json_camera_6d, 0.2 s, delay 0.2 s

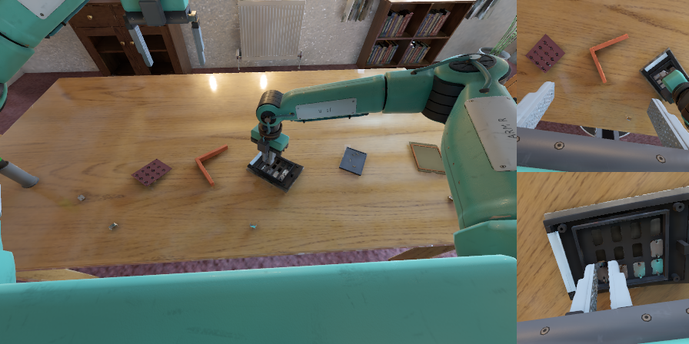R 34 -45 687, 0 59 81, 82 46 -34, 14. L -191 -260 452, 0 58 81, 100 -4 3, 110. Base. Head -3 54. Camera 579, 0 -58 -81
{"right": {"position": [0.034, -0.045, 0.687], "rotation": [0.572, -0.664, 0.481, 0.820, 0.463, -0.337], "gripper": 0.014}, "left": {"position": [-0.191, -0.260, 0.452], "rotation": [-0.053, -0.811, 0.583, 0.999, -0.043, 0.031], "gripper": 0.110}, "base": [0.000, 0.000, 0.000], "head": [-0.054, 0.944]}

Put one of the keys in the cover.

{"right": {"position": [0.039, -0.044, 0.697], "rotation": [0.579, -0.664, 0.473, 0.816, 0.470, -0.337], "gripper": 0.010}, "left": {"position": [-0.191, -0.260, 0.453], "rotation": [-0.053, -0.811, 0.583, 0.999, -0.043, 0.031], "gripper": 0.110}, "base": [0.000, 0.000, 0.000], "head": [-0.054, 0.944]}
